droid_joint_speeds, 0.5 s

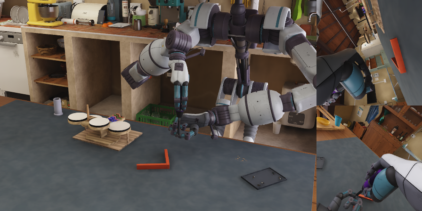R joints 86 28 -44 109 43 -93 34, 767 -38 1023, 3 1 -100, 94 34 3, 25, tips 22 35 153, 33 79 155, 9 82 154. L joints 99 37 -105 111 -45 -48 41, 776 -43 889, 99 1 -13, -4 98 -20, 0, tips 26 -50 133, 28 -66 135, 9 -56 78. Torso joints 419. Base. Camera 2017 472 1547, -84 -41 -37, -44 90 0

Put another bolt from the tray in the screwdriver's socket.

[-0.02, 0.00, -0.01, 0.00, -0.02, 0.02, 0.00, 0.92, -0.001, -0.002, 0.002, 0.000, 0.000, 0.000, 0.000, 0.000, 0.000, 0.00, 0.00, 0.00, 0.00, 0.00, 0.00, 0.00, 1.00, 0.000, 0.000, 0.000, 0.000, 0.000, 0.000, 0.000, 0.002, 0.005, 0.000, 0.000, 0.000, 0.000]
